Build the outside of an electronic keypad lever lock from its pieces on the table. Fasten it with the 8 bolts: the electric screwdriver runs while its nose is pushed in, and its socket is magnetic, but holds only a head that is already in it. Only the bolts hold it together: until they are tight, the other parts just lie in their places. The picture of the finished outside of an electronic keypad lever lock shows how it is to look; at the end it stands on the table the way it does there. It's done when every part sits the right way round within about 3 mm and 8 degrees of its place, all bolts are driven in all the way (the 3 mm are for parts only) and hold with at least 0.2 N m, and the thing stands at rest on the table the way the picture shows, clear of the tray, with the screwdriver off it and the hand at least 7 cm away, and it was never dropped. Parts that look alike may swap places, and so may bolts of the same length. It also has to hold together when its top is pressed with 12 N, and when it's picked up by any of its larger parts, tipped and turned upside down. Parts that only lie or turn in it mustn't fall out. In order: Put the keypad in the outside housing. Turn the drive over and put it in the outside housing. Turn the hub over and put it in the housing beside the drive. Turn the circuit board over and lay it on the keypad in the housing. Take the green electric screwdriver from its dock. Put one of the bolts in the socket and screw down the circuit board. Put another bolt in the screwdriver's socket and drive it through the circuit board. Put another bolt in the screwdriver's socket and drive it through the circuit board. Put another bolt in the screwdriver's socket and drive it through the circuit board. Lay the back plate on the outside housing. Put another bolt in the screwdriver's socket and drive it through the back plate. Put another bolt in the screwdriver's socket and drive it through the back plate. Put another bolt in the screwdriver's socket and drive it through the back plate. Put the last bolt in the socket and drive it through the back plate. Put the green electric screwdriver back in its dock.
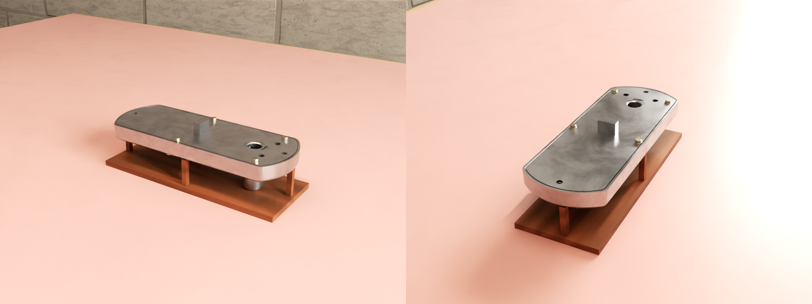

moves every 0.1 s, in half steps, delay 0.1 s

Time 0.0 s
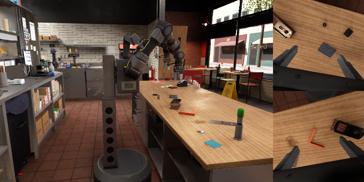C512 R589557649500600500483500598110e550454605 L582542773500600500483500598110e522472787

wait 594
R500496500 L500496500
R500486500e500486500 L500486500e500486500
R500470500e500470500 L500470500e500470500
R500454500e502452501 L498452499e499452502
R498444499e502442501 L498444499e501444503
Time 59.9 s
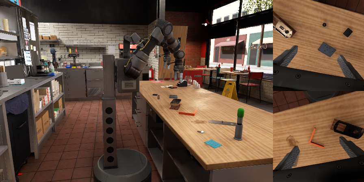C512 R589554649500600500483500598110e550452605 L583539773500600500483500598110e522469787

R498438499e502436501 L500438500e501438503
R498442499e504438500 L500442500e503440504
R500452500e509444500 L500452500e502446505
R500466500e509458500 L500466500e503458506
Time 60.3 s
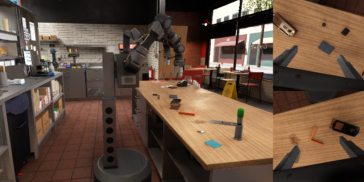C512 R589543649500600500483500598110e549441605 L582527773501600500483500598110e521458786

hold
hold
L500502500
hold
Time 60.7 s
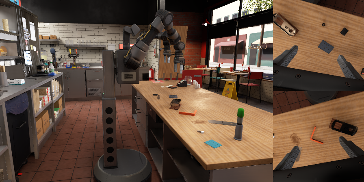C512 R589539649500600500483500598110e551436605 L582523773500600500483500598110e522453787

hold
hold
hold
hold
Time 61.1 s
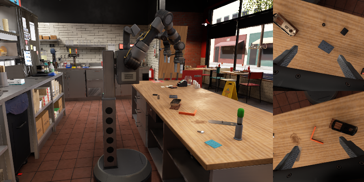C512 R589539649500600500483500598110e550436605 L582523773500600500483500598110e522453787

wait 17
L498506504500504500500
L495514509500510500497e493500508
L492532518500520500500e486498513
L486548529500530500494e480502519
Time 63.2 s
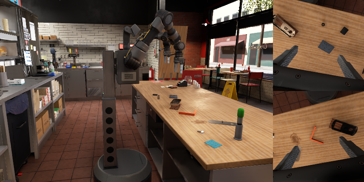C512 R589539649500600500483500598110e550436605 L582525774500600500487500599107e521454787

L481566540500542500500
L479576546500550500497
L479582550500556500500
L480586553500558500497
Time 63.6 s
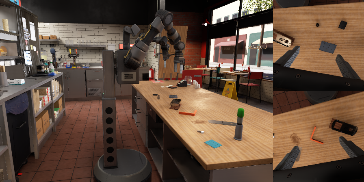C512 R589539649500600500483500598110e550436605 L578538782500600500517500599100e518457793

L476586553500556500500e485560556
L472586551500556500497e483572559
L471588553500556500500
L474588552501556498496e480570548
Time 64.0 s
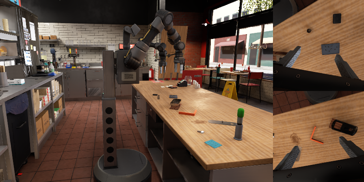C512 R589539649500600500483500598110e551436605 L574556792500600500553500585094e515468804

L475586550501556498500
L472586551500558500497e479572543
L474582552500558500500e480574537
L475584555500556500497
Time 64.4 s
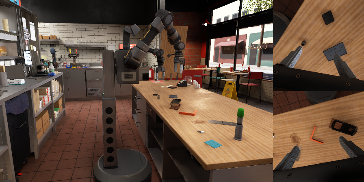C512 R589538649500600500483500598110e550436605 L568573802500600500582500558087e512481812

L477584554501556498500e481566526
L479584550501558498497e483566523
L479586550501558498500e484572521
L478588552500556500500e486568517
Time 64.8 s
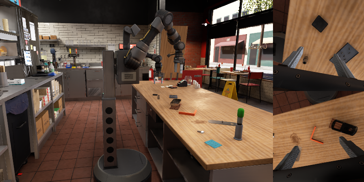C512 R589539649500600500483500598110e550436605 L564590813500600500598500522081e508495818

L479584550500550500500e486562513
L479582543501546498497
L480570537503536499500
L485554528501524498500
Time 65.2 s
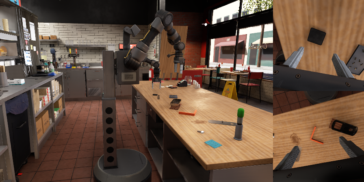C512 R589539649500600500483500598110e550436605 L560607823500600500599500488078e506508821

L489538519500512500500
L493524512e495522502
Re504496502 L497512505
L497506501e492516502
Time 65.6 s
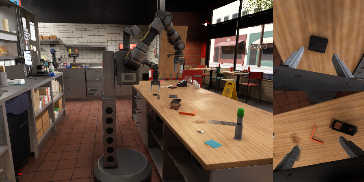C512 R589539649500600500483500598110e549437604 L558614826500600500598500480078e506512821

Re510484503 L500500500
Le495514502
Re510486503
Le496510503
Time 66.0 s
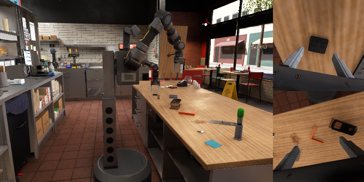C512 R589539649500600500483500598110e549436604 L558615826500600500598500480078e505513821

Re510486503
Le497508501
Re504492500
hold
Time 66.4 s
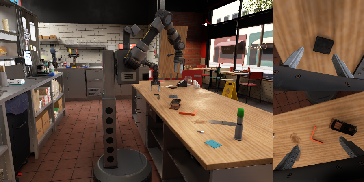C512 R589539649500600500483500598110e550436605 L558615826500600500598500480078e505513821

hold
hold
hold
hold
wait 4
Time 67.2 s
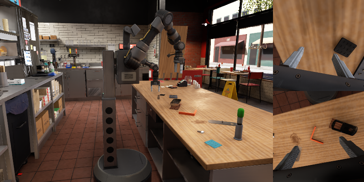C512 R589539649500600500483500598110e550436605 L557615826500600500598500480078e505514821

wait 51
L507500499500502500500
L514502499500506500500
L530502496500512500500
L541504495500516500500
L553504495500520500500
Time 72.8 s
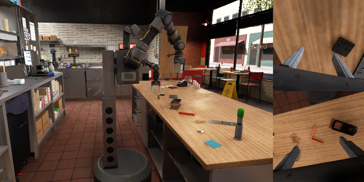C512 R589538649500600500483500598110e550436605 L560615826500600500597500477078e508514820

L556506494500522500500
L554508493501522498500
L547514494501520498500
L531526497500514500500
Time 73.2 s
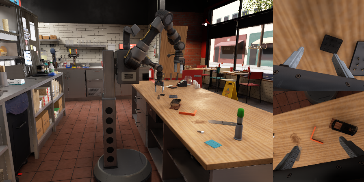C512 R589539649500600500483500598110e550436605 L571616825500600500593500463078e519515815

L520536497500508500500
L507536499
L502530501
L500520500
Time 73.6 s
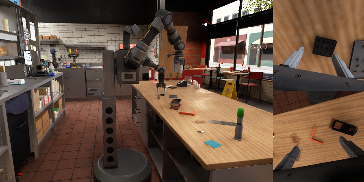C512 R589539649500600500483500598110e550436605 L576622825500600500590500456078e525520811

L500512500
hold
hold
R502500501
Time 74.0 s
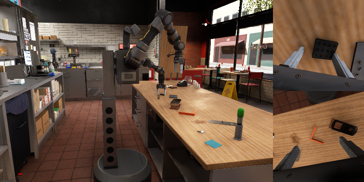C512 R589538649500600500483500598110e550436605 L576625825501600500590499457078e525521811

L497504501501500503460
L497504501501500503460
L496504503501500503460
L495504502502500501460
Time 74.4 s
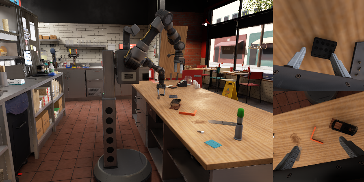C512 R589538649500600500483500598110e550436605 L576625824501600500590499456060e525521810

L494506503502500501460
L499506502500500500468
hold
L503506499
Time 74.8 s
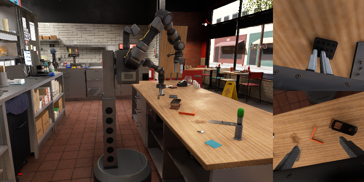C512 R589538649500600500483500598110e550436605 L575625825500600500590500456003e525521811

hold
hold
hold
hold
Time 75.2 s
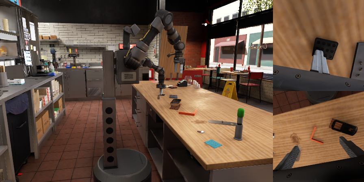C512 R589538649500600500483500598110e550436605 L575625825500600501590500457000e525521811

hold
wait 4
L503506499498500499540
L503506499498500499540
L503506499500500500540
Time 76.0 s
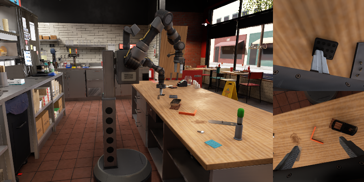C512 R589538649500600500483500598110e550436605 L575625825500600500590500457000e525521811

L501506498500500500540
L496506503500500500540
L496506503500500500540
L502506501500500500531
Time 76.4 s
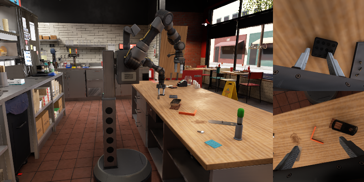C512 R589538649500600500483500598110e550436605 L575625825500600500590500456054e525521811

hold
hold
hold
L497500501
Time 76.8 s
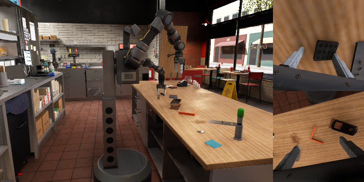C512 R589539649500600500483500598110e550436605 L576625825501600500590500456078e525521810

L496494503
L499484502
L502472501
L500464500
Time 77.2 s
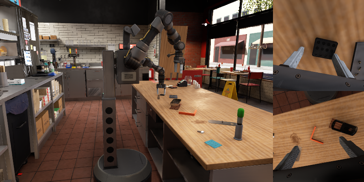C512 R589538649500600500483500598110e550436605 L576623825500600500590500456078e525521811

L498460499
L498466499
L500474500
L500486500
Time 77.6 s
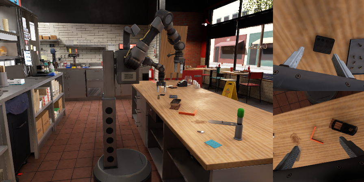C512 R589538649500600500483500598110e550436605 L575616825500600500590500456078e523516812

hold
hold
hold
hold
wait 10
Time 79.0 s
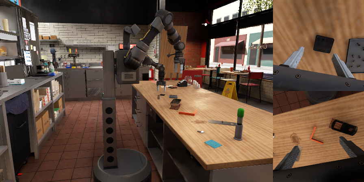C512 R589538649500600500483500598110e550436605 L575615825500600500590500456078e523515812

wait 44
L503500499
L505502498
L510508494
L511518492
L511528492
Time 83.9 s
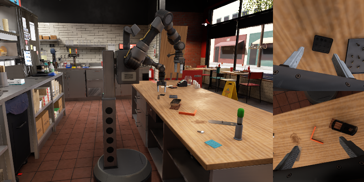C512 R589538649500600500483500598110e550436605 L577616824500600500590500456078e524516812

L510536494
L507536495
L504530497
L500520500
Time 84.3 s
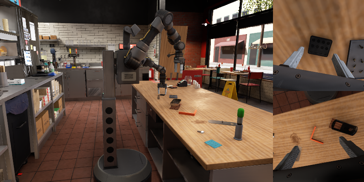C512 R589539649500600500483500598110e550436605 L579623823500600500590500457078e527520809

L500512500
L500506500
hold
L500502500500498500500
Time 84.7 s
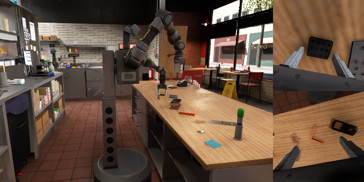C512 R589538649500600500483500598110e550436605 L579625823500600500590500456078e528522808

L500500500500498500460
L498500499500500500460
L500498500500500500460
hold
L500500500
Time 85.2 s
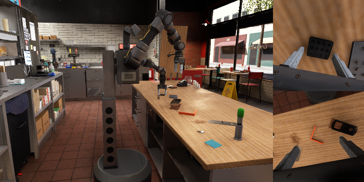C512 R589538649500600500483500598110e550436605 L579625823500600500590500457078e528523808

hold
L498500499500500500460
L500498500501500498490
L500498500501500498490
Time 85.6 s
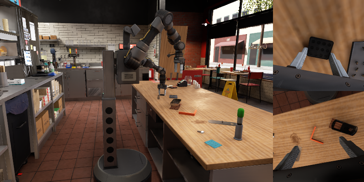C512 R589538649500600500483500598110e550436605 L579625823500600500590500457059e528523808

L500500500500500500490
hold
hold
hold
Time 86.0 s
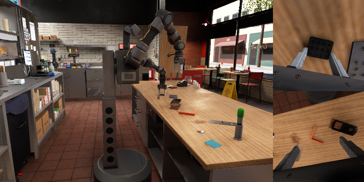C512 R589538649500600500483500598110e550436605 L579625823500600500590500457059e528523808

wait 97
L500498500
L498494499
L498488499
L500478500
L502472501
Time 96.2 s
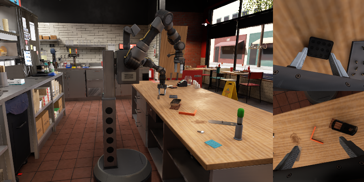C512 R589539649500600500483500598110e550436605 L578624823500600500590500457059e528522809

L500468500
L498470499
L501476498
L500486500
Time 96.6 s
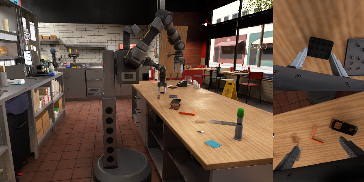C512 R589538649500600500483500598110e550436605 L578618823500600500590500457059e526518810

L500492500
hold
hold
L498498499
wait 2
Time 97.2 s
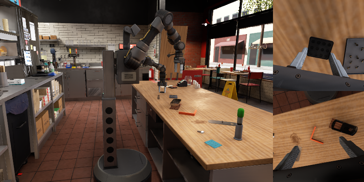C512 R589538649500600500483500598110e550436605 L578617823500600500590500457059e526517810

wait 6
R500500500500502500500
R500502500500504500500
R501502498500508500500
R501504498500514500500
R501504498502518501500
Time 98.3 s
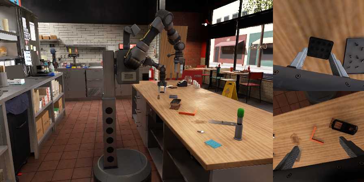C512 R589539649500600500485500599110e551436605 L578617823500600500590500457059e526517811

R501506498502522501500
R502508496502526501500
R502510496502532501500
R502512496502536501500
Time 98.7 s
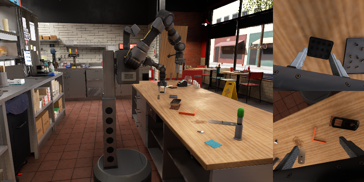C512 R590540648500600501500499600110e552437603 L578617823500600500590500457059e526517811

R502512496500540500500
R502512496500542500500
R502514496502546501500
R503516495504550502500
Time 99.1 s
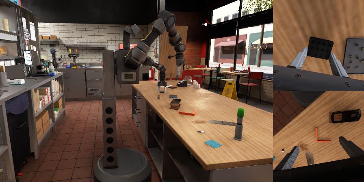C512 R590542648500600501526499596110e555439602 L578617823500600500590500457059e526517811

R504516493502554501500
R504518493501558503500
R504518493501562503500
R504520493503566504500e517516486
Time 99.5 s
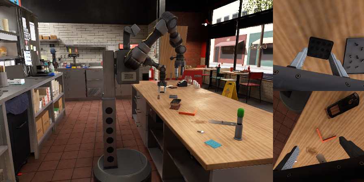C512 R591546647499600503560498580110e558442599 L578617823500600500590500457059e526517811

R502520492503568504500
R503522490501572503500
R505522491501574503500
R504522489500576504500
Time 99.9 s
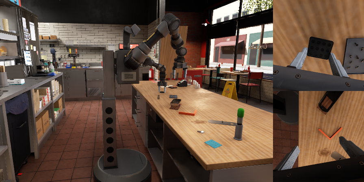C512 R592550645499600505590499544110e562446596 L578617823500600500590500457059e526517810

R504522489502578505500
R504524489502582505500
R504526489500584504500
R503526486500586504500
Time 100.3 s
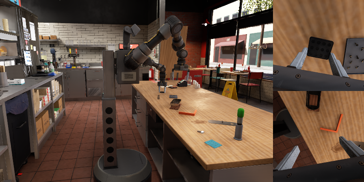C512 R592554643498600506600502492110e566451591 L578617823500600500590500457059e526517810

R503526486500586504500
R502526483499588506500
R502526483499588506500
R502526483499590506500
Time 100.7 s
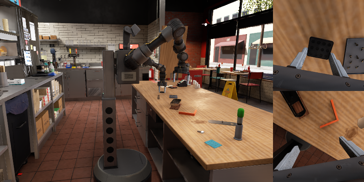C512 R593560641498600507577506437110e570457587 L578617823500600500590500457059e526517810

R502528483499590506500
R501528482499590506500
R501526482499590506500
R500526479499592506500
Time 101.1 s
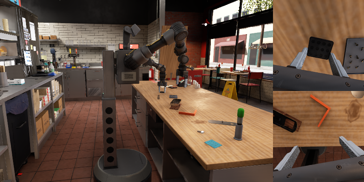C512 R594565637498600507526507404110e573463582 L578617823500600500590500457059e526517811

R501526478499592506500
R501528478499590506500
R500526479497590505500
R498526478497588505500
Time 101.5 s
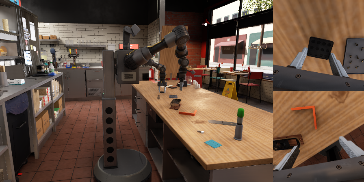C512 R594570633499600508464507407110e575469577 L578617823500600500590500457059e526517810

R498526478497588505500
R499526477499588506500
R499526477497586505500
R497524476497582505500e505534475
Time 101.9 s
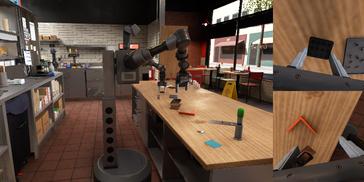C512 R594576629499600507417503444110e577475573 L578617823500600500590500457059e526517810

R496524477498580504500
R496522477498578504500
R497522476496576503500 L500498500
R498520478498572504500
